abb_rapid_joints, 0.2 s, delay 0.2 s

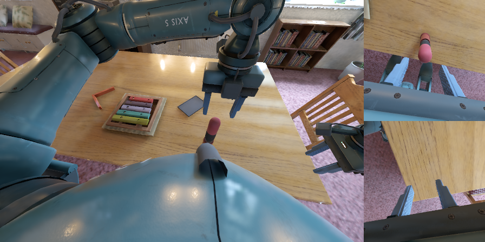R joints 60 94 -65 132 -92 85 -51, 299 -369 133, 0 0 -100, 100 0 0, 46. L joints 99 8 -80 101 -76 99 -84, 338 -47 258, -6 0 -100, 1 -100 0, 62. Torso joints 346. Base. Camera 102 13 506, 59 11 -80, 18 -98 0
T_ROB_R: MoveAbsJ [59.8,93.8,-65.2,131.7,-92.2,84.6,-51.4], vmax, fine, tool0;
T_ROB_R: g_MoveTo 45.6;
T_ROB_L: MoveAbsJ [98.8,7.5,-79.6,100.7,-75.9,99.3,-84.0], vmax, fine, tool0;
T_ROB_L: g_MoveTo 62.3;
Set_torso [346.0];
Set_base [0.0,0.0,0.0];

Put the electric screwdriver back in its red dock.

T_ROB_L: MoveAbsJ [99.1,7.4,-79.3,100.3,-75.5,99.7,-84.0], vmax, fine, tool0;
Set_base [0.0,0.2,0.0];
